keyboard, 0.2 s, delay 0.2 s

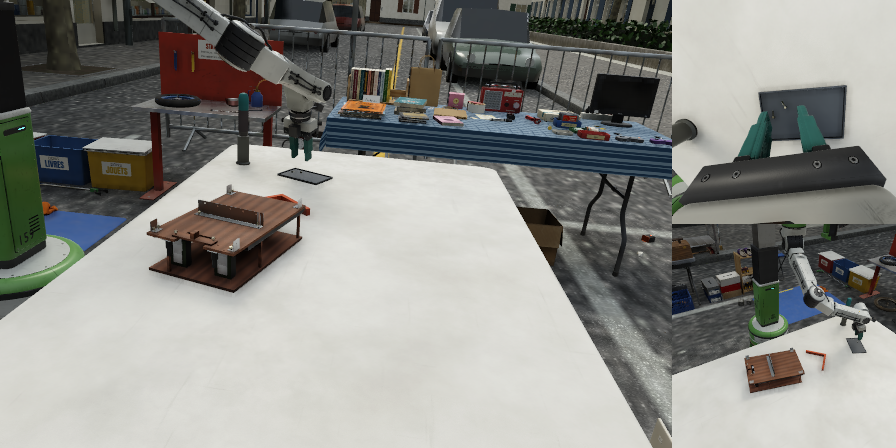R -80 440 1714, 6 97 22, 89 4 -45, 38. Base. Camera 1266, 2 36 93, 100 -7 0

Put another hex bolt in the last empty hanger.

> f4 i11 q5 l3
